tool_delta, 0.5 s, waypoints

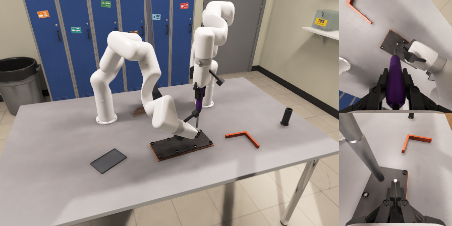R 148 728 959, 68 58 45, 56 0 -83, 2. L 156 516 997, 0 100 -1, -55 -1 -83, 30. Camera 816, 1 54 84, 100 -2 0

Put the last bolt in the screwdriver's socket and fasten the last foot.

R504475499502500499498 L500500499500500500470
